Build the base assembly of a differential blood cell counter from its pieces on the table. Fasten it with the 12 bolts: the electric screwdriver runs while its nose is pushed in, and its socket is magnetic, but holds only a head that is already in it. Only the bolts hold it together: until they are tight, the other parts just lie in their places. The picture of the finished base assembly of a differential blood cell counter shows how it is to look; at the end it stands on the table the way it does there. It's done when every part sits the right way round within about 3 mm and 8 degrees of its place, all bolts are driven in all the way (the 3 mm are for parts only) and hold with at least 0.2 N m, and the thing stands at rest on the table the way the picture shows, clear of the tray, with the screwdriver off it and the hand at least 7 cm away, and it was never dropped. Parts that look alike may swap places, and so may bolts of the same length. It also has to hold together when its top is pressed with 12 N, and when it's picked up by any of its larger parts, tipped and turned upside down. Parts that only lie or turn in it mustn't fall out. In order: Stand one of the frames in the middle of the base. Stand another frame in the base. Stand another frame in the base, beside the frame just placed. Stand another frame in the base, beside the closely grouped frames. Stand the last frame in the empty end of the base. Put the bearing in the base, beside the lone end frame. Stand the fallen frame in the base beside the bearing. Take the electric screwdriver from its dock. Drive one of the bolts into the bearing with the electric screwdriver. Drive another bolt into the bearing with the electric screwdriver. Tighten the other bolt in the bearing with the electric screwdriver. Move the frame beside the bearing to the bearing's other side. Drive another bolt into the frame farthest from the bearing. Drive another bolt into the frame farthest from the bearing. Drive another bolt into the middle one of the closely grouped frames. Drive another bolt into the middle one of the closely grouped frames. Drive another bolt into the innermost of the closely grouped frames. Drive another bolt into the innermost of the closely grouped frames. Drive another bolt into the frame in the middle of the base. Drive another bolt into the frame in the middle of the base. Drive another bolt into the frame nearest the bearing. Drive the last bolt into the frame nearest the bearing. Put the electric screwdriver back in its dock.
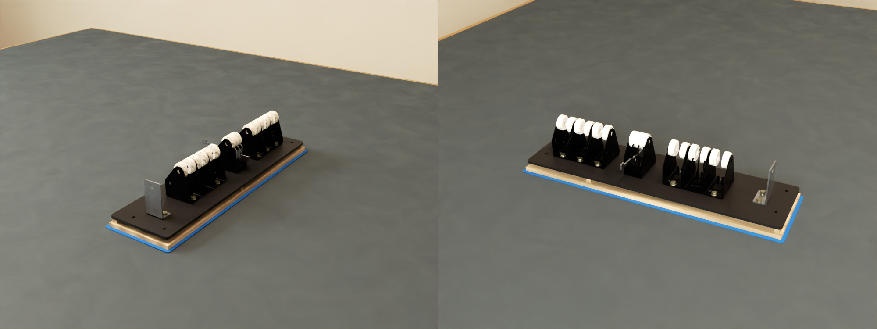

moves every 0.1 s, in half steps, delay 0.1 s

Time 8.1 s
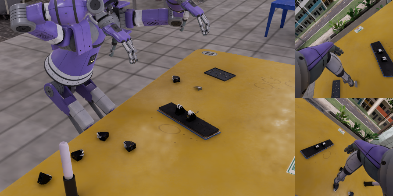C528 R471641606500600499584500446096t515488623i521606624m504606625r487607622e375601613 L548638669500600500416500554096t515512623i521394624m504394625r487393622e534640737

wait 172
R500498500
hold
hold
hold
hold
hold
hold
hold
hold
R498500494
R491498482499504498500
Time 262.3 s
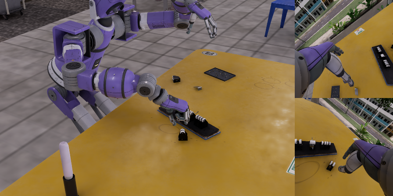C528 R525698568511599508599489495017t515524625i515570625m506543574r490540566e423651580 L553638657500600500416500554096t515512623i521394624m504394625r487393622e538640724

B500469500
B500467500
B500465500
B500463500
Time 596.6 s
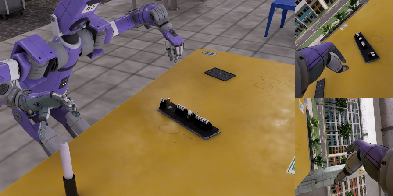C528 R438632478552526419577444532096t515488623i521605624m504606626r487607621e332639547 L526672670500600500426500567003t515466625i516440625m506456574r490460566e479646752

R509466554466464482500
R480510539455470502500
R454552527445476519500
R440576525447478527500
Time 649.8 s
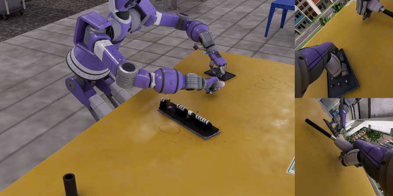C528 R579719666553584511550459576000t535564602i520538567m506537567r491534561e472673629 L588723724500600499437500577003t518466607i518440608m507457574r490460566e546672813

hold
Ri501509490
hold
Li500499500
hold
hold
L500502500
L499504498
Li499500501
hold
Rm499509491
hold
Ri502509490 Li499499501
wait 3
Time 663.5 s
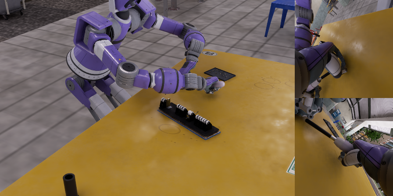C528 R579719666553584511550459576000t535564602i520538567m505537567r490534561e472673629 L544724693519595476579500561000t518460606i519447607m507455563r490457555e552680790

R490502507
R489504511
R489504511
R491502511r500509492 L499502502
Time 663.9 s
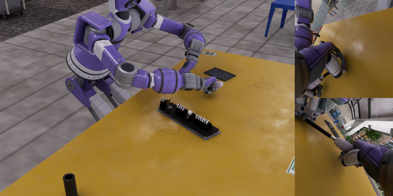C528 R577720668553584511550459576000t535564602i520538567m505537567r490534561e471673628 L544724693519595475579500561000t518460606i520447607m507455563r490457555e552680790

R494500508
R497500505m501509491
Ri500509490
R501502502
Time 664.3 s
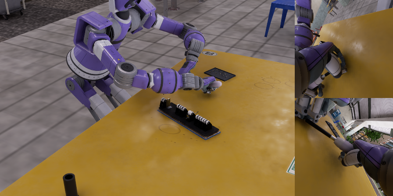C528 R576721669553584511550459576000t535564602i520538567m506537567r491534561e470673628 L544723693519595476579500561000t518460606i520447607m507455563r490457555e552680791

R501502502
R498504501m500509492
hold
R496500499
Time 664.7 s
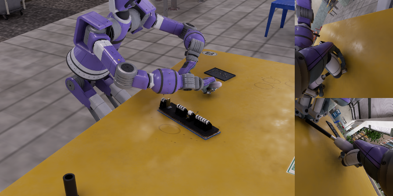C528 R576721669552584511550459576000t535564602i520538567m506537567r491534561e470673628 L544723694519595476579500561000t518460606i520447608m507455563r490457555e552680791

R496498499m499509492
R496496499i501509490r499510493
R496496501
R499496502
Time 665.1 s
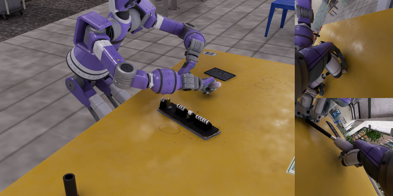C528 R575721669553584511550459576000t535564602i520538567m505537567r491534561e470673628 L544723694519595476579500561000t518459606i520447608m507455563r490457555e552680791

R499496504 L500504500
R502498506
R502500506
R503504503m500509491r499509492
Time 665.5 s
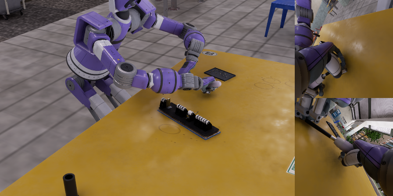C528 R575721670553584511550459576000t535564602i520538567m505537567r491535561e470673628 L544723694519595476579500561000t518460606i520447607m507455563r490457555e552680791

R501504502
R500504500
R498504499i502509490r499509492
R494502502
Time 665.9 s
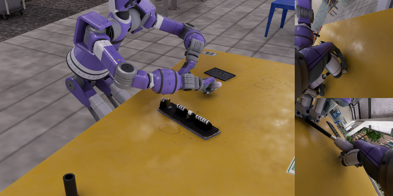C528 R575722670552585512550459576000t535564602i520538567m505537567r490534561e470674628 L544723694519595476579500561000t519460606i520447608m507455563r490457555e552680791

R493500504
R492502508
R493504510
R493504510i501509490
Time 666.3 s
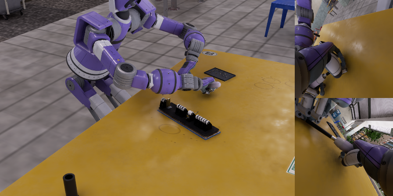C528 R574722670552584511550459576000t535564602i520538567m505537567r490534561e470673628 L544723694518595476579500561000t520460606i520447607m507455563r490457555e552680791

R494504510
R497502511
R497502511 Li500503499
R496504509 Lt498497498
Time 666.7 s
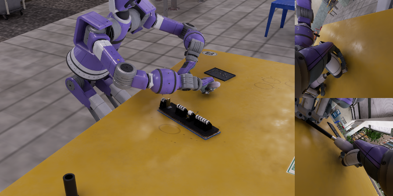C528 R574722671552584511550459576000t535564602i520538567m505537567r490534561e470673628 L543724694518595476579500561000t520459606i520447607m507455563r490457555e552680791

R498506507r499509492 Lm500500501r500500501
R497506505 Li500502500r500500502
R494506502m501509492 Lm500500502
R492504500 Lr500501501
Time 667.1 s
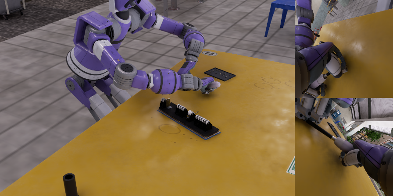C528 R574722671552585512550458576000t535564602i520538567m505537567r490534561e470674628 L543724694518595476579500561000t520459606i520447607m507455564r490457557e552681791

R492502502
R493500504 Li500503499
R493498506m500509492 Lm500500499r500499499
R496498507 Lm500500498
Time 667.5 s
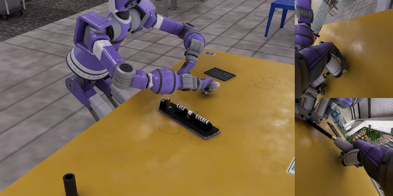C528 R574722671552585511551459576000t535564602i520538567m506537567r490534561e469673627 L543724694518595476579500561000t519459605i519448607m507455565r490458557e552681791

R496498509 Li500502500
R499498511 Lt498497499m499500500
R498500509 Lm500500501r500501501
R498504509 Lm500500502
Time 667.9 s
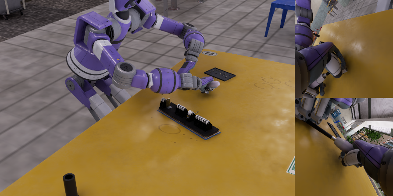C528 R574721671553584511550459576000t535564602i520538567m506537567r490534561e469672627 L543724694518595476579500561000t519459606i519448607m506455564r490457557e552681791

R500504506i500509490m499509492 Lt499498499
R501504502 Lr500500501
R501502496
R504498493 Li501502499
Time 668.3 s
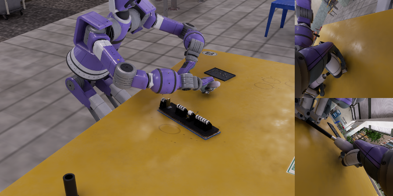C528 R574722671552584512550459576000t535564602i520538567m505537567r490534561e470673628 L543724694518595476579500561000t519459606i519448607m506455565r490458558e552681791

R505498495i501509490r500510492 Lt499497498i501503499r500500499
Rm500509492 Lm500500499
R501498498 Lm500500498r500499498
hold
Rr499510493
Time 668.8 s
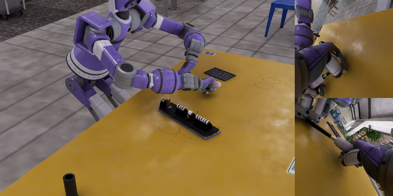C528 R575721670553584511550459576000t535564602i520538567m505537567r491534561e470673628 L544724694518595476579500561000t519459606i520448607m506455563r490457556e552681791

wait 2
Ri502509490
Lt500497499i500502499
Rm501509492 Lt500499500i500501500
Lt500501500i500499500
Lt500502500i500498500
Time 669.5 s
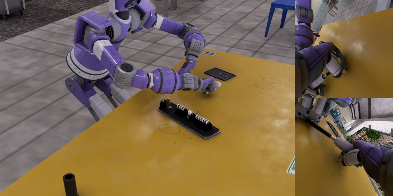C528 R575721670553584511550459576000t535564602i520538567m506537567r491534561e470673628 L544724694519595476579500561000t519460606i520447607m506455563r490457556e552680791

Lt500503500i500497500
Ri501509490r499509492 Lt500503500i500497501
Rm499509492 Lt500504500i500496501
Lt500504500i500495501
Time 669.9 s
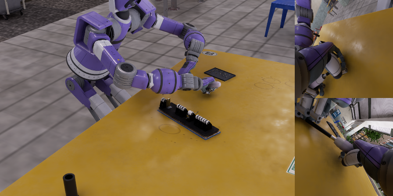C528 R575722670553584511550459576000t535564602i520538567m506537567r491534561e470673628 L544724694519595476579500561000t519462605i520446606m506455563r490457556e552681791

hold
Lt500501501i499496502
Ri500509490 Lt500499501
Lt500499500i499497502
hold
Lt500499500
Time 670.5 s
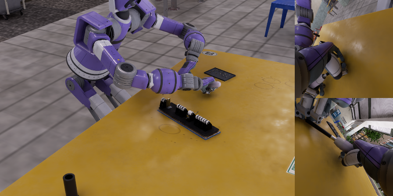C528 R575722670553584511550459576000t535564602i520538567m505537567r491534561e470673628 L544724694519595476579500561001t518464606i519442607m506455563r490457556e552680791

hold
Ri501509490
hold
Li500499502
R499498498
R506494492
R512490484m500509491
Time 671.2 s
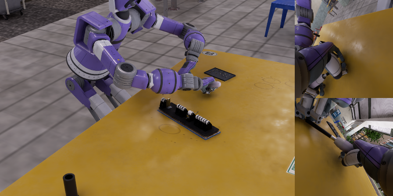C528 R575721670553584511550459576000t535564602i520538567m505537567r491534561e470673628 L544724694519595476579500561000t519464606i519443607m506455563r490457556e552680791

R522484475
R530480467
R537476463
R538476458
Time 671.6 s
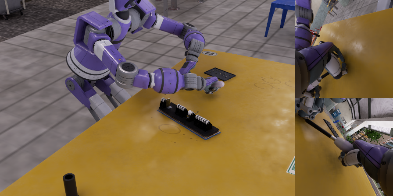C528 R580718664553584511550459576000t535564602i520538567m505537567r491534561e474673630 L544724694519595476579500561000t519464606i519443607m506455563r490457556e552680791

R530478467 Li500499501
R522484475
R513490486i502509490m500509492
hold
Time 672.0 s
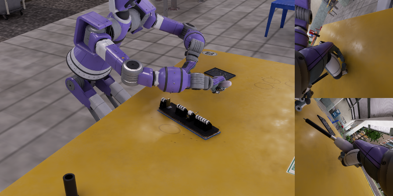C528 R586715658553584511550459576000t535564602i520538567m505537567r491534561e479672633 L544724694519595476579500561000t519464606i520443607m506455563r490457556e552680790

R501498498
hold
Ri501509490
hold
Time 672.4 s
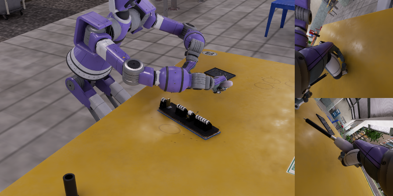C528 R586715657553584511550459576000t535564602i520538567m506537567r491534561e479672634 L544724693519595476579500561000t519464606i520443607m506455563r490457556e552680791

hold
Li500499500
hold
Rr498510493
hold
Ri500509490
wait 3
Ri501509490r500510493
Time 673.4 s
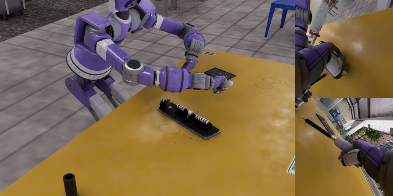C528 R586715657553584511550459576000t535564602i520538567m505537567r491535561e479672634 L544724693519595476579500561000t519463606i520442607m506455563r490457556e552681790

hold
Li500500501
Rr499509492 Lt500501500
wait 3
Lt500499500
hold
hold
Ri502509490
hold
hold
Ri501509490
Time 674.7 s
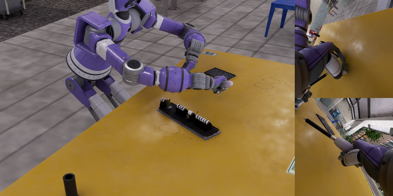C528 R586715657553584511550459576000t535564602i520538567m506537567r490534561e479672634 L544724693519595476579500561000t519463606i520443607m506455563r490457556e552681790

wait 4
Li500499501
hold
hold
hold
Rm500510492
hold
hold
Ri500509490r500510493
hold
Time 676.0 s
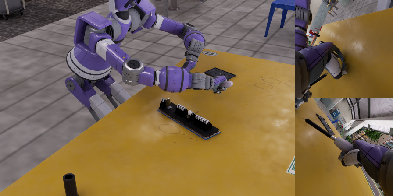C528 R586715657553584511550459576000t535564602i520538567m506537567r491534561e479672634 L544724693519595476579500561000t519463606i520443607m506455563r490457556e552681790

hold
hold
Ri501509490
hold
Rr499509492
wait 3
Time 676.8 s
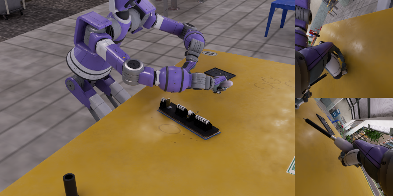C528 R586715657553584511550459576000t535564602i520538567m506537567r491534561e479672634 L544724693519595476579500561000t519463606i520443607m506455563r490457556e552681790

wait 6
Rr499509492
Rm499509491
hold
Ri502509490
hold
hold
Ri501509490
hold
